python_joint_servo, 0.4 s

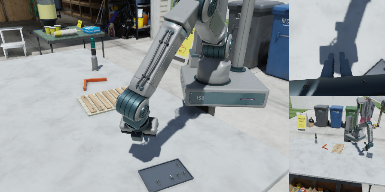R joints 25 54 -13 86 -3 70 -24, 434 -297 69, -53 9 -85, 16 99 0, 11. Torso joints 509. Base. Camera 1093 -254 556, -89 -5 -44, -6 100 0
arm.servo_j([0.431, 0.938, -0.218, 1.503, -0.059, 1.229, -0.411])
arm.gripper.move(0.011)
torso.move(0.509)
base.move(0.000, 0.000, 0.000)

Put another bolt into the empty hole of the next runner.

arm.servo_j([0.234, 1.109, -0.184, 1.216, -0.205, 1.502, -0.455])
